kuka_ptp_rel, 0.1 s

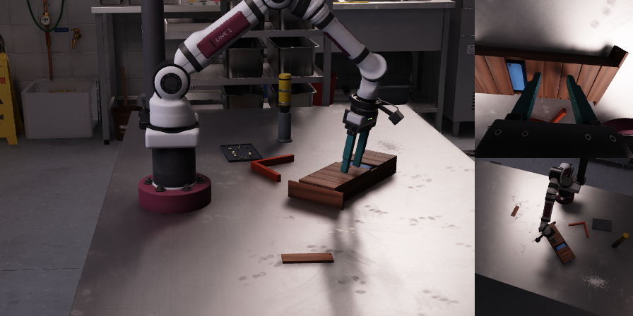R joints 0 46 88 -8 64 -162, 423 31 68, -14 14 -98, -67 -74 0, 46. Camera 49 -1636 621, 6 95 -30, 100 -6 -1

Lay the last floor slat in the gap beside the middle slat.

PTP_REL {A1 1.94, A2 -1.46, A3 1.98, A4 -0.08, A5 -0.77, A6 1.28}
